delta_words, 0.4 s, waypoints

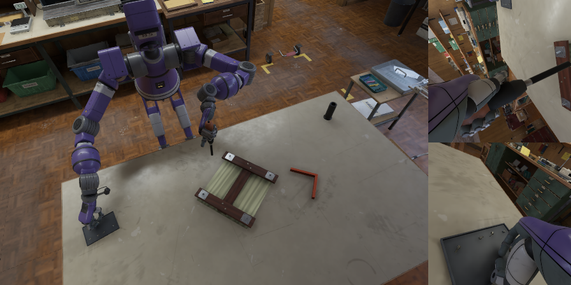R -592 1111 410, 9 99 -4, -38 0 -92, 0, tips 18 37 104, 19 58 106, 6 44 71, -10 40 63. L -24 807 628, 65 33 -69, 75 -9 66, 0, tips 65 -96 79, 21 -30 73, 6 -26 66, -11 -26 62. Base. Camera 1119, -4 79 61, 100 5 0

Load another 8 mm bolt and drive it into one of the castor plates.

R down 8 tipaway 0t500502500i500499500m500500495r500501496 L left 1 away 1 tipaway 0t499500501i500499496m499496495r500496496 B500500500
